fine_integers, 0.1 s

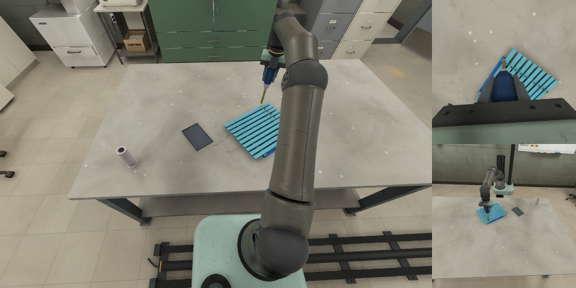R 717 -116 193, 1 1 -100, -30 -96 -1, 34. Base. Camera 5 148 670, 57 -1 -82, -2 -100 0
71700,-11612,19270,-30998,4689,-86,3353,0,0,0

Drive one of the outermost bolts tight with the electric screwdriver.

71421,-11222,18564,-30999,4683,-101,2354,1,1,0
